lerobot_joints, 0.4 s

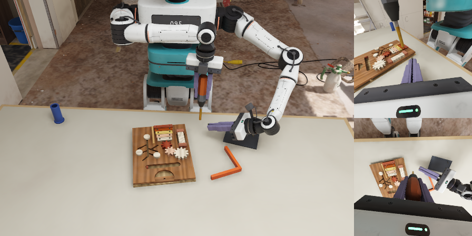R joints 103 -8 -87 76 -78 94 -85, 390 118 250, 0 -1 -100, 17 99 -1, 33. L joints 65 53 -95 75 -31 78 -116, 384 167 74, -37 -83 -42, -91 41 0, 2. Torso joints 351. Base. Camera 1364 77 975, -75 -4 -66, -6 100 0
{"right_j1.pos": 102.8, "right_j2.pos": -8.4, "right_j3.pos": -87.1, "right_j4.pos": 76.2, "right_j5.pos": -78.1, "right_j6.pos": 94.2, "right_j7.pos": -85.0, "right_grip.pos": 26, "left_j1.pos": 64.7, "left_j2.pos": 52.8, "left_j3.pos": -95.2, "left_j4.pos": 75.0, "left_j5.pos": -30.5, "left_j6.pos": 77.7, "left_j7.pos": -115.8, "left_grip.pos": 2, "t1.pos": 351.3, "forward.pos": 0.0, "left.pos": 0.0, "turn_left.pos": 0.0}

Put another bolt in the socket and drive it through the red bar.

{"right_j1.pos": 103.2, "right_j2.pos": -8.4, "right_j3.pos": -86.7, "right_j4.pos": 76.1, "right_j5.pos": -77.8, "right_j6.pos": 94.6, "right_j7.pos": -85.1, "right_grip.pos": 18, "left_j1.pos": 56.1, "left_j2.pos": 46.1, "left_j3.pos": -92.9, "left_j4.pos": 64.8, "left_j5.pos": -14.8, "left_j6.pos": 84.7, "left_j7.pos": -124.3, "left_grip.pos": 4, "t1.pos": 347.8, "forward.pos": 0.0, "left.pos": 0.0, "turn_left.pos": 0.0}
